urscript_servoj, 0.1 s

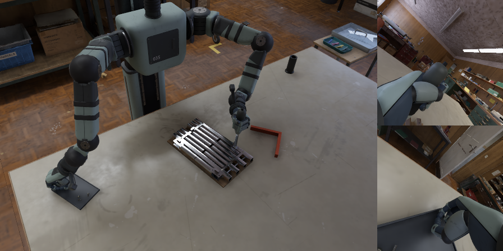R joints 118 28 -18 92 36 -18 77, 353 -571 1, 0 -1 -100, -54 -84 1, 0, tips 15 33 91, 16 45 92, 5 37 62, -9 34 55. L joints 91 31 36 100 -66 26 -13, 565 27 186, 26 -96 11, -96 -27 -9, 0, tips 31 -55 85, 16 -28 62, 5 -27 61, -7 -24 57. Torso joints 656. Base. Camera 1101 -506 939, -59 38 -71, 54 84 1
servoj([2.0548, 0.4958, -0.3054, 1.5994, 0.6317, -0.3177, 1.3442]) # right
rq_move(255) # right
set_thumb([0.015, 0.033, 0.091]) # right
set_index([0.016, 0.045, 0.092]) # right
set_middle([0.005, 0.037, 0.062]) # right
set_ring([-0.009, 0.034, 0.055]) # right
servoj([1.5879, 0.5393, 0.6304, 1.7508, -1.1556, 0.4526, -0.2258]) # left
rq_move(255) # left
set_thumb([0.031, -0.055, 0.085]) # left
set_index([0.016, -0.028, 0.062]) # left
set_middle([0.005, -0.027, 0.061]) # left
set_ring([-0.007, -0.024, 0.057]) # left
set_torso([0.656])
set_base([0.000, 0.000, 0.0000])

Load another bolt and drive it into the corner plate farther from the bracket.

servoj([2.0521, 0.4966, -0.3044, 1.5973, 0.6302, -0.3179, 1.3441]) # right
set_thumb([0.015, 0.034, 0.089]) # right
set_index([0.016, 0.044, 0.090]) # right
servoj([1.5932, 0.5400, 0.6291, 1.7545, -1.1500, 0.4550, -0.2256]) # left
set_thumb([0.028, -0.061, 0.082]) # left
set_index([0.018, -0.036, 0.044]) # left
set_middle([0.005, -0.037, 0.047]) # left
set_ring([-0.007, -0.035, 0.043]) # left
set_base([0.000, 0.000, 0.0005])
